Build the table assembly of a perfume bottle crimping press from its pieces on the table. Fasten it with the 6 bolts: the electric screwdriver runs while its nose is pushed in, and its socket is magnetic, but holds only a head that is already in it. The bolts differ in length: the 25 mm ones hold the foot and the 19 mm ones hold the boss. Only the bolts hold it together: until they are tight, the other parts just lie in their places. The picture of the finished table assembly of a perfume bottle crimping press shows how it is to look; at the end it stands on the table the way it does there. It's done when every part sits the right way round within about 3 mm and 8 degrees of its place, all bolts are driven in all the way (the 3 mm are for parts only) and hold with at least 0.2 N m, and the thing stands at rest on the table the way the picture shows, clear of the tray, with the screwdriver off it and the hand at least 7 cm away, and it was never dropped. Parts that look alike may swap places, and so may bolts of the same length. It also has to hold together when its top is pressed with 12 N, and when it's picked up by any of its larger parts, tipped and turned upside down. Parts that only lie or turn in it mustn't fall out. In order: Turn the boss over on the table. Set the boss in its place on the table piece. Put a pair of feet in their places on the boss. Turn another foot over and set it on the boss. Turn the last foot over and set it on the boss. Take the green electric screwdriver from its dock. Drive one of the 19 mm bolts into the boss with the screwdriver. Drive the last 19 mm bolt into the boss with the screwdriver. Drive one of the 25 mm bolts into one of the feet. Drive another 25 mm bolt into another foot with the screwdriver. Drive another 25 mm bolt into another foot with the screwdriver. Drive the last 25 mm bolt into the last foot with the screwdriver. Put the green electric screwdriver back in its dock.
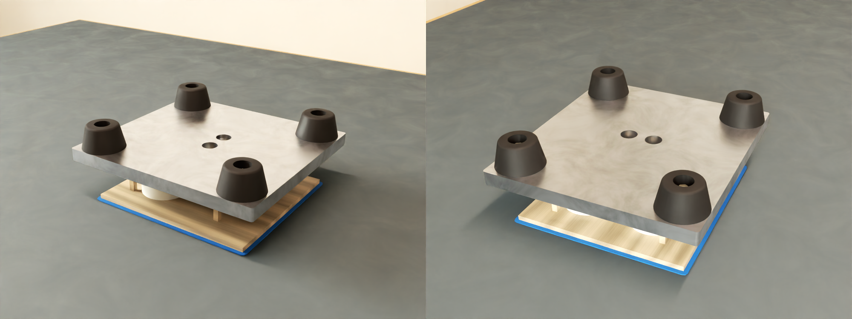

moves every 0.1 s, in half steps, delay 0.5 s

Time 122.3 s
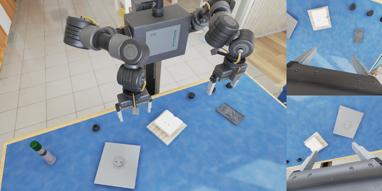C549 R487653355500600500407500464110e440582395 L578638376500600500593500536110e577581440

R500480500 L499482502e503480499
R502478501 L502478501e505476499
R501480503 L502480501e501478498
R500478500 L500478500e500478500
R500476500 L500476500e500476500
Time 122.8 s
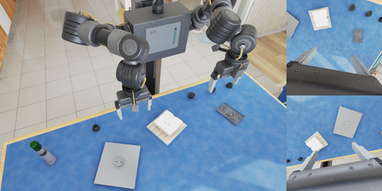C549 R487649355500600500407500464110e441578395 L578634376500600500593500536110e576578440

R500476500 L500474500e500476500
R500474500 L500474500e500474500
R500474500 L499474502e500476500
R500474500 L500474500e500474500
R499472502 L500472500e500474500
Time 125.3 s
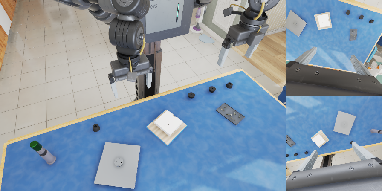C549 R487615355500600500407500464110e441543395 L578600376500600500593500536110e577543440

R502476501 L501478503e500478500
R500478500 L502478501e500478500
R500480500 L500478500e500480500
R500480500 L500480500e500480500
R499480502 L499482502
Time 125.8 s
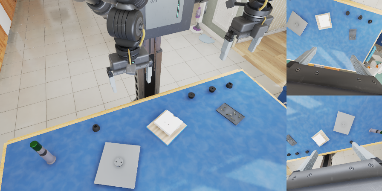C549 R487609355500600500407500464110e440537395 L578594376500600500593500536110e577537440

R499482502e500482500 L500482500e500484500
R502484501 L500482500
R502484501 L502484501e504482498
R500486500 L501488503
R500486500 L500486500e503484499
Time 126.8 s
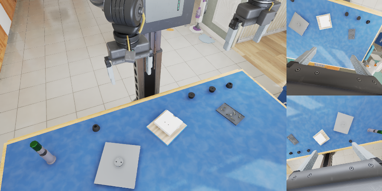C549 R487600355500600500407500464110e441528395 L578585376500600500593500536110e577528440

hold
hold
R502498501 L500498500
hold
hold
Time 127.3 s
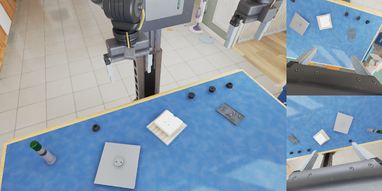C549 R487598355500600500407500464110e441527395 L578583376500600500593500536110e577526440

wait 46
R501508498 L505508503e521496500
R502520497e500500496 L512518507
R505542491e503502495 L525534510e569492505
R508564486 L533552515e587492513
R510582483e507536476 L543568518e600496519
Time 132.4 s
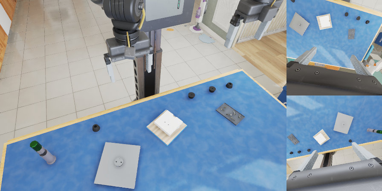C549 R487598355500600500407500464110e441527395 L578583376500600500593500536110e576526440

R514594480 L548580521
R510600478 L547576518
R507604476 L542564515
R506604478 L529544510
R505602480 L519528507e523508504
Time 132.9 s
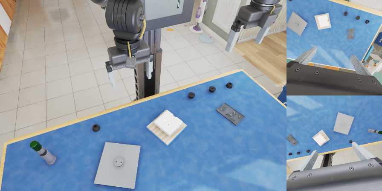C549 R488608353500600500407500464110e442530392 L583592378500600500593500536110e594525442

R505602480e512576472 L510512503
R503608479
R506610478e515590474
R509606477
R511594481
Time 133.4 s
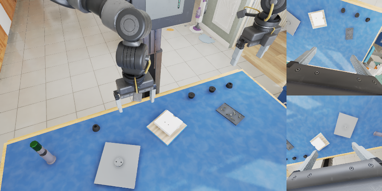C549 R491634347500600500407500464110e445546383 L593608382500600500593500536110e610530443

R512582484
R507560488
R502538492
R500518496
hold
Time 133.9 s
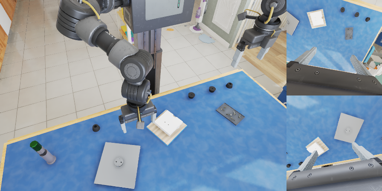C549 R492663341500600500407500464110e451567377 L594609382500600500593500536110e610530443

hold
R500498500
hold
hold
hold
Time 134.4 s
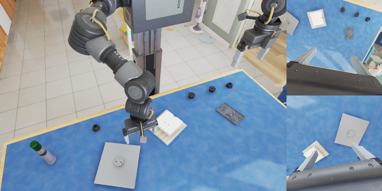C549 R493673339500600500407500464110e454574376 L594609382500600500593500536110e610530443

hold
B500500498
R495500501 L495500497 B499500493
R482500503500504500500 L486500492500504500500 B498500485
R466500503500506500500 L473500487500506500500 B498500477
R453500505500506500500 L462498482500506500500 B497500469
R449500508500508500500 L458498480500508500500 B496500461
R452500511500508500500 L460500481500508500500 B496500454
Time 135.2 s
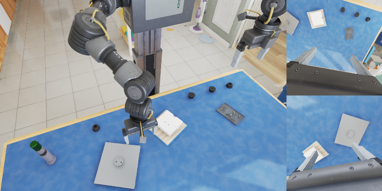C549 R492672339500600500407500464110e452574377 L593609381500600500593500536110e609530442

R456498512500508500500 L462500485500508500500 B495500447
R460498514500506500500 L466500487498506499500 B494500441
R463498516500506500500 L467498493498506499500 B493500436
R467498518500506500500 L468498495500506500500 B493500431
R471500518498506499500 L471498497500506500500 B493501427
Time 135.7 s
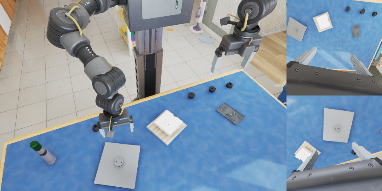C549 R459673348500600500402500483110e426573390 L567609370499600500598501517110e591531430

R477500516 L475498499 B493501423
R480500514500504500500 L479498500498504499500 B492501421
R488498514 L485500503 B492501420
R494498510 L492498502500502500500 B492501419
R496498507500502500500 L496498502 B492501418
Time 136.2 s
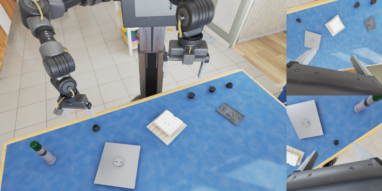C549 R406673379500600499401500517110e389573424 L515609364500600500599500483110e557533417

R498498503 Le498496508 B492501420
R502498501500500500500 B492501422
R505498496 L507500500 B492501423
R508498491500498500500 L511498497 B493501427
R511498485500498500500 L516500493499498502500 B493501431
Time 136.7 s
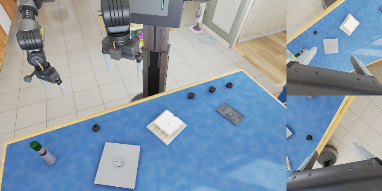C549 R371673420500600500411500545110e365573474 L470609374500600500589500455110e521534414

R511498481500496500500e508494479 L518500489500496500500 B494500436
R511500474500496500500 L521500487500496500500e519494483 B494500441
R510500471500494500500 L523500484500494500500 B495500447
R511502469502494501500e509500468 L526502483500494500500 B496500454
R510494462499494502500 L528496479500494500500 B496500460
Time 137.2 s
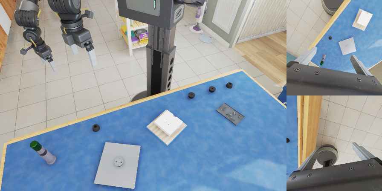C549 R350672467500600500427500568110e360574520 L433609395500600500573500432110e494533419

R511500460500494500500 L529500478502494501500 B497500469
R512500459500494500500 L531500474502494501500 B498500477
R511498453502492501500 L533500471500492500500 B498500485
R509500452502492501500 L533502471500492500500 B499500492
R510500455500492500500 L531500474500492500500 B503500498
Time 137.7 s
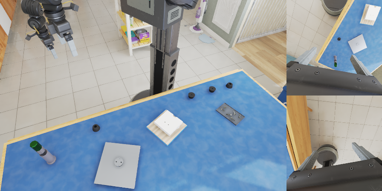C549 R345672494500600500438500578110e365573545 L416608411500600499562499422110e480532421

R509500464 L526500478500494500500 B511500499
R504500477500498500500 L513502485 B521500497
R496504491 L498504492 B531500495
R491506499 L487504499 B540500493
R491506504 L486504501 B547500492
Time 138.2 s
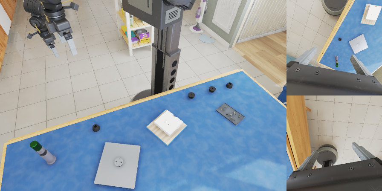C549 R346672493500600500437500577110e369574542 L419608410500600500563500423110e481530415

R494504506 L489502503501502498500 B552500491
R499500506 L495500504 B557499490
R500500504500502500500 L498500503 B560499489
R499500506 B562499491
R498502499 L497502498 B561500491
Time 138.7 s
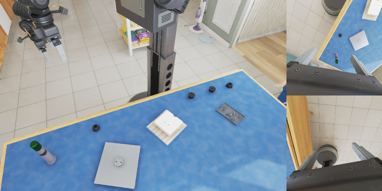C549 R332672482500600500437500578110e355574531 L404609398500600500563500422110e467530402

L499502497 B559500491
B555499490
R502498504 B550499490
R502496504 L506496506 B543500494
R505496496499498502500 L509496501499498502500 B536500496
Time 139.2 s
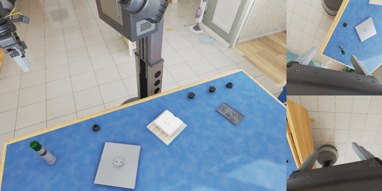C549 R305673469500600500441500581110e330575518 L373609382500600500559500419110e436531384

R505496491 L512496495 B527500495
R506496494500498500500 B517500497
R507496495 L510496499 B507500500
R508496493500498500500 L514496499500498500500 B502500505
R509496484499496502500 L520496493500496500500 B499500512
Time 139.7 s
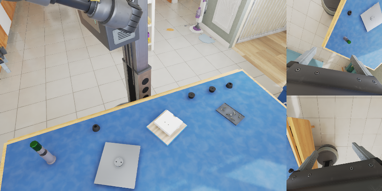C549 R283673458500600500443500582110e310575506 L348609370500600500557500418110e412531370

R508498466499494502500 L527498481500494500500 B499500522
R510500450500492500500 L532502468500492500500 B499500532
R514500441501492498500e518498446 L536502461500492500500 B499500541
R514498444502492501500 L539502465500492500500 B498500549
R516496452501492503500 L542498476500492500500 B498500556
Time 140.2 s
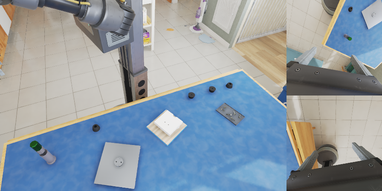C549 R280672451500600500441500581110e307575499 L348608365500600500559500419110e411530364

R520496461499492502500 L541496485500492500500e536490477 B498500562
R519498467500494500500 L534496490500494500500 B497500567
R517500471500494500500 L528498488500494500500 B497500572
R518500473500494500500 L527502490500494500500 B497500576
R516500477 L526500492 B498500578
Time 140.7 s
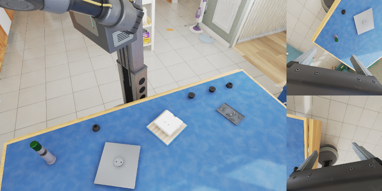C549 R291673411500600500424500565110e311575464 L378609343500600500576500435110e439530353

R514498483500496500500 L521500496500496500500 B498500579
R509498492 L513498501 B497500579
R505498499 L505498503 B497500580
L500496504 B497500577
R494498506 L494498503 B497500574
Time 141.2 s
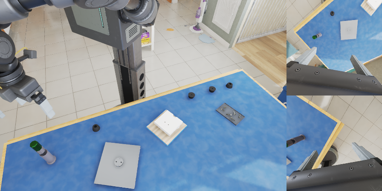C549 R323673364500600500407500536110e328576420 L426609328500600500593500464110e483529354

R487500506500502500500 L487500499500502500500 B498500570
R482500511500504500500 L482500499500504500500 B498500564
R477500512500504500500 L475500495500504500500 B498500558
R469500514498506499500 L470498496500506500500 B498500551
R463500516498506499500 L465498493500506500500 B498500543
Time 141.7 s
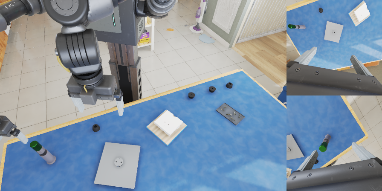C549 R364672331500600500400500506110e352577387 L474609328500600500600500494110e520529370

R458500517500506500500 L461498491500506500500 B499500535
R456500516500508500500 L459500488500508500500 B499500526
R452500516500508500500 L458502485500508500500 B499500517
R449500517500508500500 L453502485500508500500 B500500508
R450500519500508500500e453490514 L452498486498508499500e451498493
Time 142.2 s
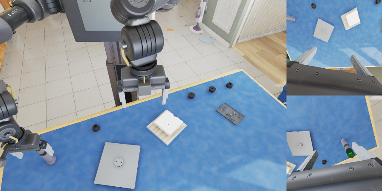C549 R392672319500600500401500489110e367576370 L500609335500600500599500511110e536529386

R458500517500508500500 L460498489498508499500
R470500512500506500500 L473498494500506500500
R485498505 L488500497
R499498502
hold
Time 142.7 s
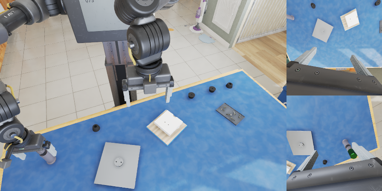C549 R389672320500600500401500490110e362575368 L498609335500600500599500510110e531530388

hold
hold
L499498502
hold
L500500500
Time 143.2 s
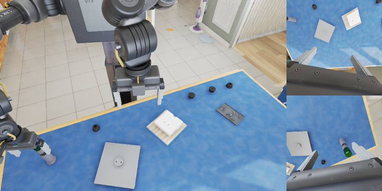C549 R385672322500600500400500492110e358574369 L494609334500600500600500508110e527530387

hold
hold
hold
hold
hold
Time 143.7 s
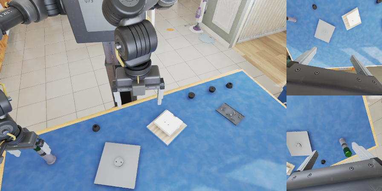C549 R385672322500600500400500492110e358574369 L494609334500600500600500508110e527530387

hold
L502500501
hold
hold
hold
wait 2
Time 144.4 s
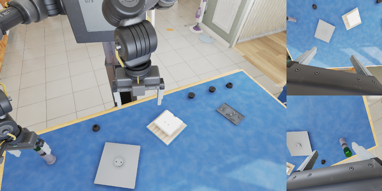C549 R385672322500600500400500492110e358574369 L494609334500600500600500508110e527530387

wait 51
R503502502500496500500 L501504503500504500460
R508504507498486499500 L501512510499512502460
R516512512498472499460 L504528521499526502460
R528522519497452498460 L507548536496544502460
R541534526495432497460 L510568547496562502460
R545542533492416498460 L511586557495576504460e563522502
R551548536490408497460e501522498 L510598559494586503460
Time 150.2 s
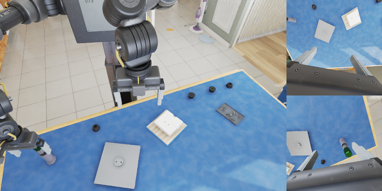C549 R386673322500600499401500488110e358574370 L494610334499600500600501504095e528531387

R556550539489402498460 L507602555493592505463e547536495
R557550538489402498460e508536498 L505604547491594504500
R555550541488402500460e502548501 L505606542489596503500
R554542538486402501460 L507602536487598502500e534566481
R552542542485400503500e509538501 L506604534488600500500e533576471
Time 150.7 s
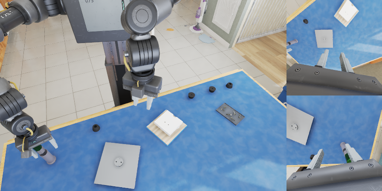C549 R397683330504600494431499427062e358577369 L497630348496600497582501443015e542535387

R552542542484402504500 L506606526487602499500e531588470
R549548542484404504500e519540499 L504614516484604500500e530608480
R552546542483402506500e519544499 L501614503482604499500e529616489
R554546543482402508500 L500610496480602498500
R554548543479404509500e526550503 L499608490479602497500e513602498
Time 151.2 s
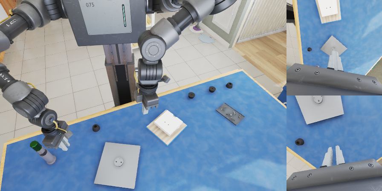C549 R410693338509599489503489401000e361586369 L498654356490599494519496402000e551551384

R555548541479408509500 L499606481477602496500e506600501
R549550535482418508500e527554506 L499604474475600495500e500596504
R542554527484432507500 L498602464475598495500e492592507
R530552515488452505500e521546512 L495598460477588496500
R518552513492470502500e510552515 L492600465480574495500e475586507
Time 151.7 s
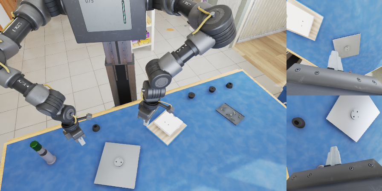C549 R423705349514598484577479440000e367597368 L498683357484598491435482426000e556577381

R509540505496486500500 L490588473484554495500
R505528503 L486572485489534498500e472566509
R504518500e503518506 L489556491494518499500
L492538498e490540510
L497520501
